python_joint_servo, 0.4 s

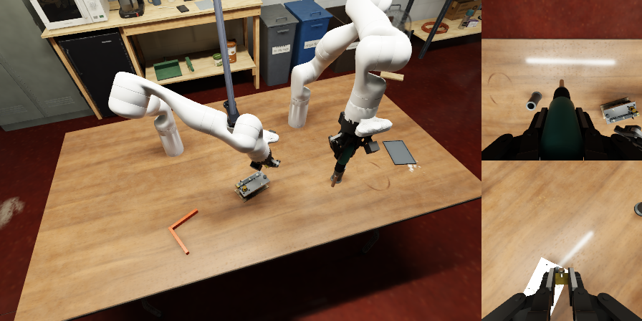R joints 0 52 -59 84 17 62 80, 410 36 170, -32 33 -89, 72 69 -1, 16. L joints -10 34 -42 62 23 90 153, 572 230 333, 1 0 -100, 0 -100 0, 35. Camera 1001 -186 923, -64 13 -76, 26 96 -5
right.servo_j([0.001, 0.913, -1.028, 1.470, 0.299, 1.089, 1.404])
right.gripper.move(0.016)
left.servo_j([-0.171, 0.601, -0.741, 1.087, 0.399, 1.573, 2.671])
left.gripper.move(0.035)

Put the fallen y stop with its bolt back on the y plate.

right.servo_j([-0.067, 1.231, -1.135, 1.177, 0.213, 1.435, 1.764])
right.gripper.move(0.000)
left.servo_j([-0.169, 0.602, -0.741, 1.082, 0.399, 1.579, 2.671])
left.gripper.move(0.026)
